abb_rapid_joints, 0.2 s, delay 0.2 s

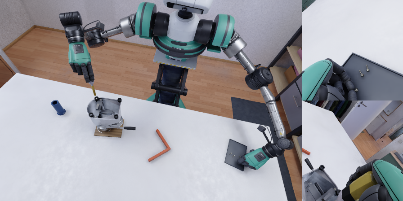R joints 47 62 0 108 83 -89 -9, 498 -336 352, 16 5 -99, 82 55 16, 26, tips 14 23 124, 23 65 125, 5 64 125, -10 44 56, -22 42 51. L joints 59 53 -53 42 -72 70 113, 542 448 -2, -17 -11 -98, -72 69 5, 0, tips 18 -40 105, 19 -53 107, 7 -44 65, -10 -40 58, -21 -40 53. Torso joints 230. Base. Camera 925 -1 851, -60 -9 -80, -22 97 5
T_ROB_R: MoveAbsJ [47.3,62.4,-0.4,107.9,83.2,-88.9,-9.3], vmax, fine, tool0;
T_ROB_R: g_MoveTo 26.4;
T_ROB_R: Set_thumb [14.1,23.4,124.3];
T_ROB_R: Set_index [23.0,65.3,125.1];
T_ROB_R: Set_middle [5.4,64.3,125.3];
T_ROB_R: Set_ring [-9.8,43.6,55.6];
T_ROB_R: Set_little [-21.6,41.8,50.5];
T_ROB_L: MoveAbsJ [59.1,52.6,-52.8,42.2,-71.7,70.3,113.3], vmax, fine, tool0;
T_ROB_L: g_MoveTo 0.0;
T_ROB_L: Set_thumb [18.0,-40.2,104.7];
T_ROB_L: Set_index [19.1,-53.5,106.6];
T_ROB_L: Set_middle [6.8,-43.6,64.9];
T_ROB_L: Set_ring [-9.6,-40.3,58.0];
T_ROB_L: Set_little [-21.2,-40.3,52.5];
Set_torso [230.3];
Set_base [0.0,0.0,0.0];

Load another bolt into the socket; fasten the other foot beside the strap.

T_ROB_R: MoveAbsJ [47.7,62.3,-0.7,107.9,83.2,-89.0,-9.2], vmax, fine, tool0;
T_ROB_R: g_MoveTo 10.9;
T_ROB_R: Set_thumb [16.5,51.4,115.3];
T_ROB_R: Set_index [21.0,49.1,119.6];
T_ROB_R: Set_middle [5.8,53.1,120.2];
T_ROB_R: Set_ring [-9.8,43.7,55.5];
T_ROB_R: Set_little [-21.3,41.8,50.5];
T_ROB_L: MoveAbsJ [59.2,52.1,-52.8,41.0,-71.7,70.3,112.6], vmax, fine, tool0;
T_ROB_L: Set_thumb [18.0,-44.2,102.7];
T_ROB_L: Set_index [20.1,-49.5,104.6];
T_ROB_L: Set_middle [6.8,-44.6,62.9];
T_ROB_L: Set_ring [-10.5,-41.8,56.6];
T_ROB_L: Set_little [-21.2,-41.5,51.1];
